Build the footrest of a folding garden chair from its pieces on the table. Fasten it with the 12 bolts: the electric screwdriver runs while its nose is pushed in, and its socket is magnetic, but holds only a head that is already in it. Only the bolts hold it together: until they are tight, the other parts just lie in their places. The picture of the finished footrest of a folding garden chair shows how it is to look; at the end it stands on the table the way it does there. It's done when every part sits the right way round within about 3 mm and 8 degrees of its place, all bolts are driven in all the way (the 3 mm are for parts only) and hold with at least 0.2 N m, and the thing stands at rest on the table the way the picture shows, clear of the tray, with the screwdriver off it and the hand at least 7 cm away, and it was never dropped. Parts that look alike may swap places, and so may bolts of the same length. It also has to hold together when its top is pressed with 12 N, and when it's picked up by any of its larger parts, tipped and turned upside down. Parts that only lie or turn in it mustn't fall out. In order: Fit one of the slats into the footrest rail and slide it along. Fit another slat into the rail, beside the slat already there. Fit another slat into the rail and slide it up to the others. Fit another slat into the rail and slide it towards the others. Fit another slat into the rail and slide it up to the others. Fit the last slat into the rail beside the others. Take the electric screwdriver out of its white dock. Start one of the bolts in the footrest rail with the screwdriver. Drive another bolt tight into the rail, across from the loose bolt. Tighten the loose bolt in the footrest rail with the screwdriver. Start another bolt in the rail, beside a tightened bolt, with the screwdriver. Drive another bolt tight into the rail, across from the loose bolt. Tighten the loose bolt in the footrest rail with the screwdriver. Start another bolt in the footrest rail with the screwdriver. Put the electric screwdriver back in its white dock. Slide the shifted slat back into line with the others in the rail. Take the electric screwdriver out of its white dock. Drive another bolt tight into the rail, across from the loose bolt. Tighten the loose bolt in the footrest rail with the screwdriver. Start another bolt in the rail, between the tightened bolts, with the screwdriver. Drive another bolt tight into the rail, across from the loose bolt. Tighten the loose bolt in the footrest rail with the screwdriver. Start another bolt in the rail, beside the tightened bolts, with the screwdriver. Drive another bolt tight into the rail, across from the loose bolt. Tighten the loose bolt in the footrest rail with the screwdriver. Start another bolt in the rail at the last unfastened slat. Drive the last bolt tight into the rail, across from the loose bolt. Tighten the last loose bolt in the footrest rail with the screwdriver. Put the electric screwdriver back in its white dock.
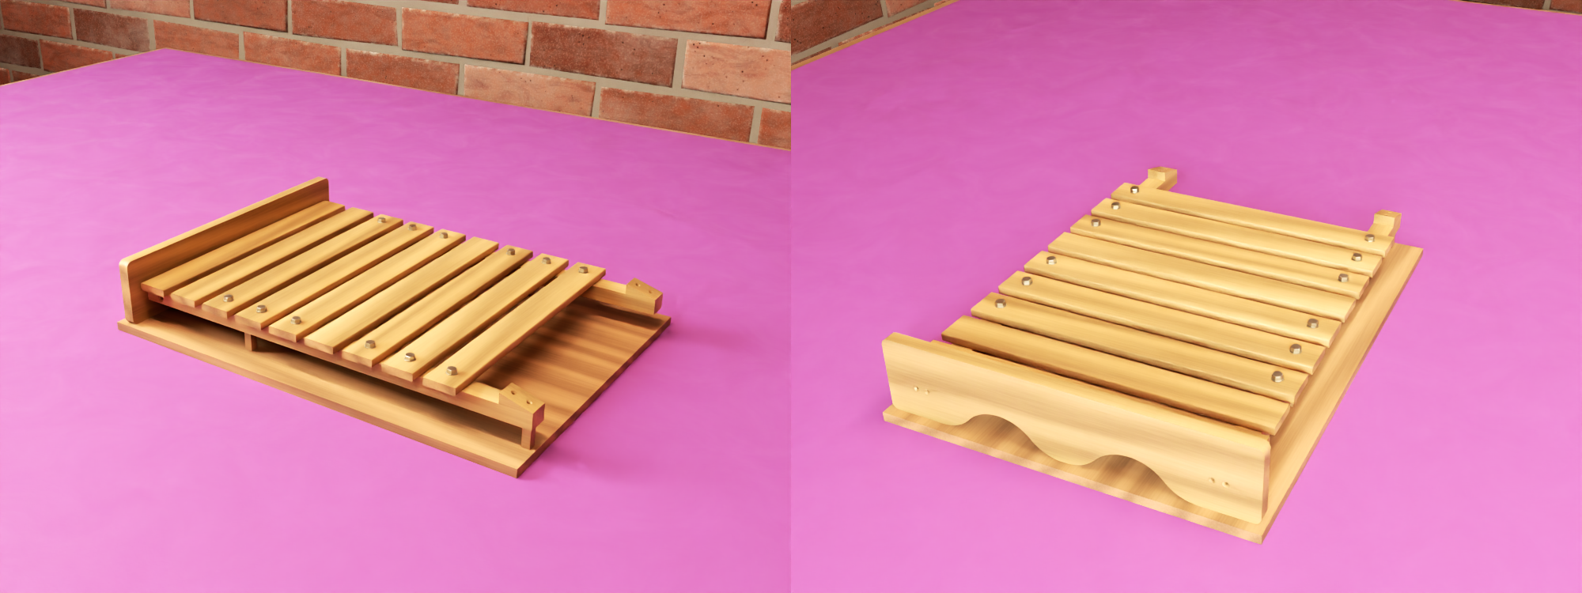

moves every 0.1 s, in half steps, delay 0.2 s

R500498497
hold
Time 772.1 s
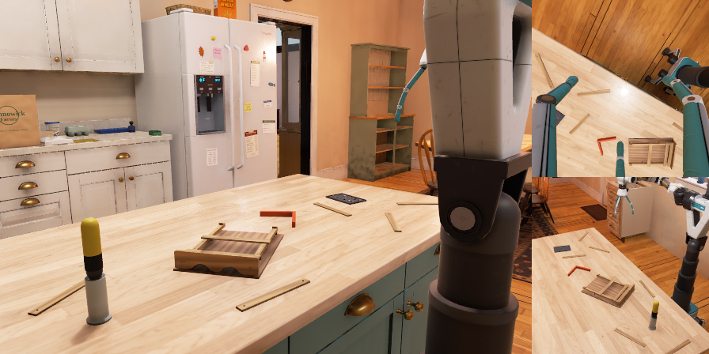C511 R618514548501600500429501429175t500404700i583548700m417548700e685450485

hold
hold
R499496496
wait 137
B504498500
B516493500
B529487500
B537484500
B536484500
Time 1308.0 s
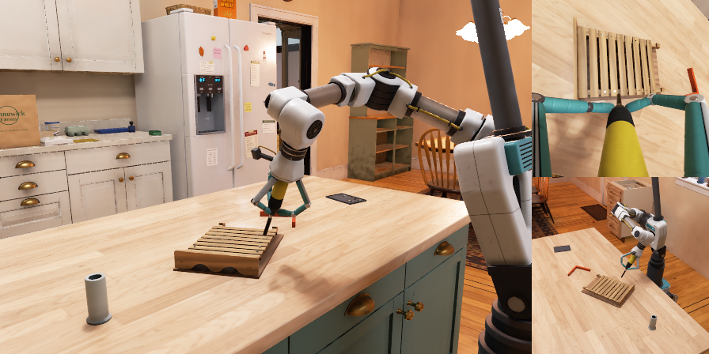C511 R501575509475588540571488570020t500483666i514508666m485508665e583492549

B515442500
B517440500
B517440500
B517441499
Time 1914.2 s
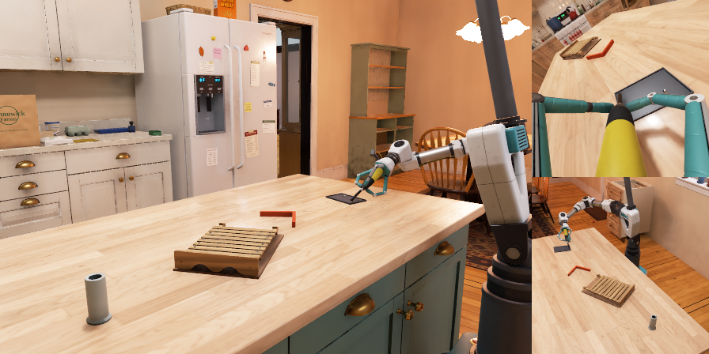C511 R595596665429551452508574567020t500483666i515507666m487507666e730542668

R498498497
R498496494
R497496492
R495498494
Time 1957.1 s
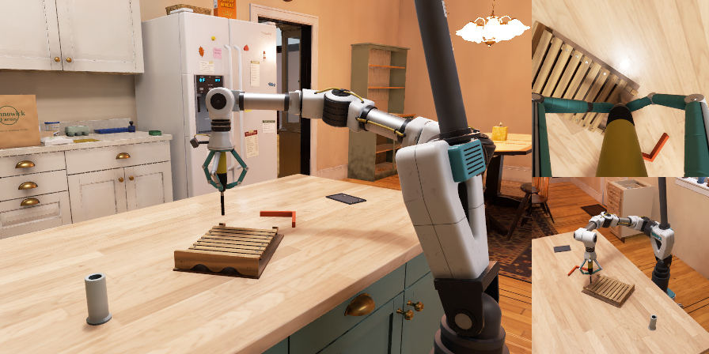C511 R469573564499600500520500598020t500483666i515507666m487507666e563506570

B499438497
B498435496
Ri473482476 B498431496
B498429496
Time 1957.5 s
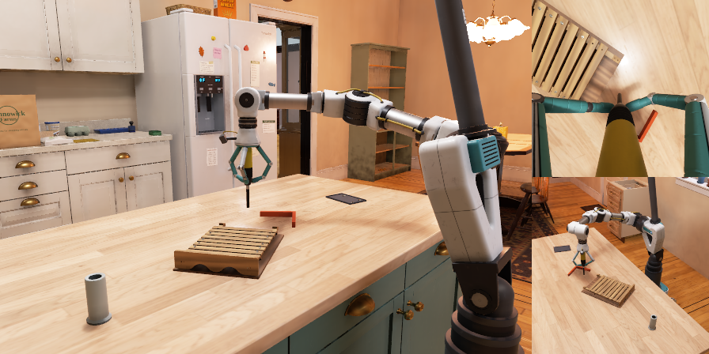C511 R487573584499600500521500598020t500483666i515507666m487507666e581506589

B499429496
B499432496
Ri474482477 B499436496
B498442497
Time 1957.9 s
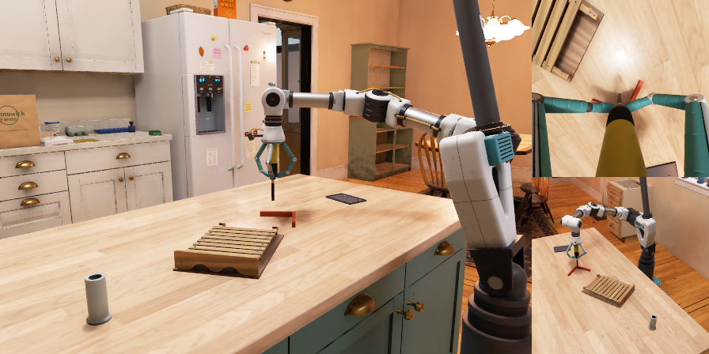C511 R510573608498600500522500598020t500483666i515507666m487507666e604506612

B499449497
Ri473481476 B499455497
B499462498
B499469499
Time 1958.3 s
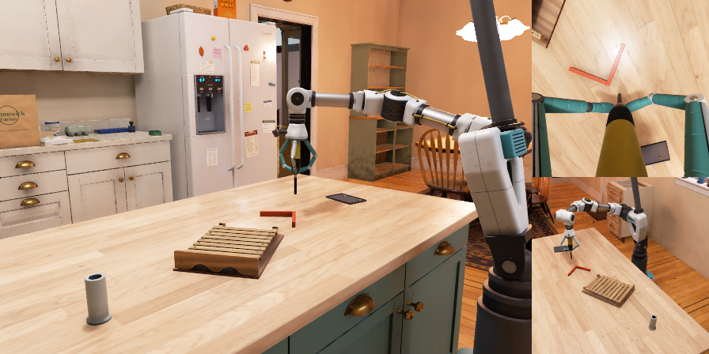C511 R528573627498600500523501597020t500483666i515507666m487507666e620506627

Ri474482477 B500477499
B500487499
hold
Ri473482476
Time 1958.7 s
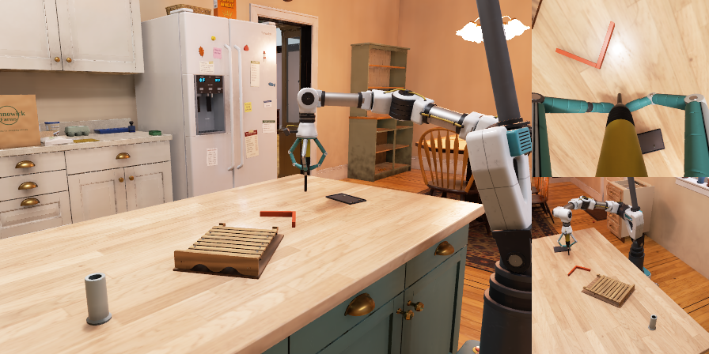C511 R538573636498600500523501597020t500483666i515507666m487507666e628506635

hold
R499494496502500499500
hold
hold
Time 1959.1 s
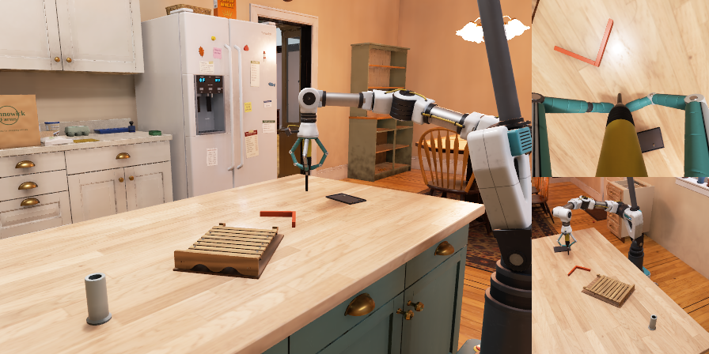C511 R536573634499600500523500597020t500483666i515507666m487507666e627506634

hold
hold
hold
hold
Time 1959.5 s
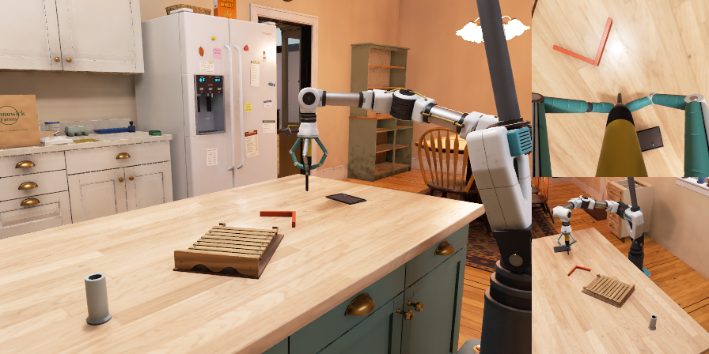C511 R538572637499600500523500597020t500483666i515507666m487507666e629506636

hold
hold
B500500500
R508494504
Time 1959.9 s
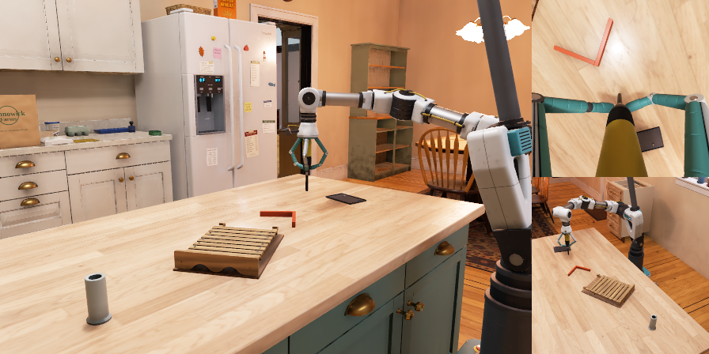C511 R536573635499600500523500597020t500483666i515507666m487507666e627506634

hold
hold
hold
hold
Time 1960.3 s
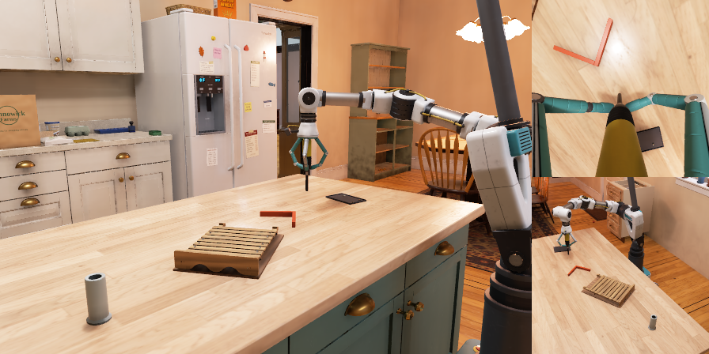C511 R537573636499600500523500597020t500483666i515507666m487507666e628506635

hold
R500496497
hold
hold
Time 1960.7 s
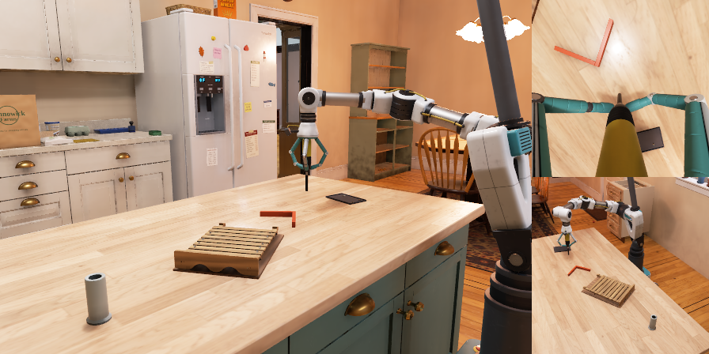C511 R537573635499600500523500597020t500483666i515507666m487507666e627506634

hold
hold
hold
Ri474482477
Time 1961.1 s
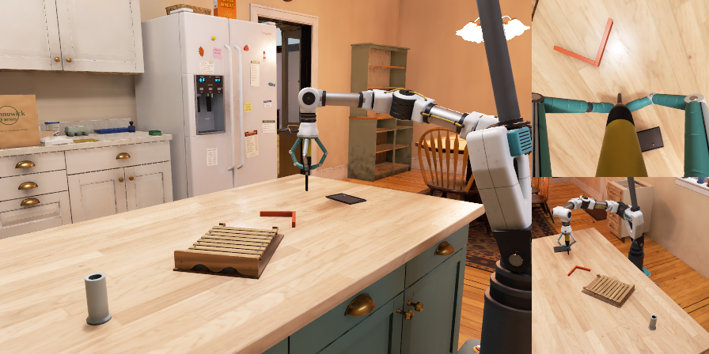C511 R537573636499600500523500597020t500483666i515507666m487507666e628506635

hold
hold
Ri473482476
hold
